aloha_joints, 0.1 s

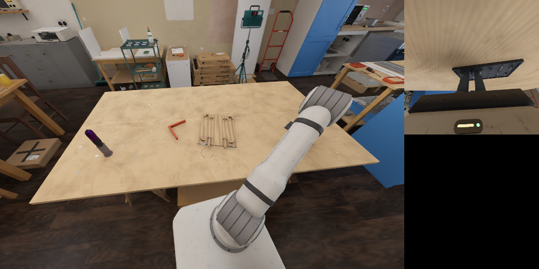R joints 60 51 87 -66 5 72, 419 -661 19, 25 -59 -76, 92 38 1, 12. Torso joints 405. Base. Head -14 48. Camera 0 131 675, 65 -17 -74, -25 -97 0
[1.049, 0.885, 1.525, -1.150, 0.090, 1.251, 0.11, 0.405, 0.000, 0.000, 0.000, -0.252, 0.836]

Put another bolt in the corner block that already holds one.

[1.048, 0.889, 1.524, -1.176, 0.089, 1.277, 0.00, 0.405, 0.000, 0.000, 0.000, -0.251, 0.836]
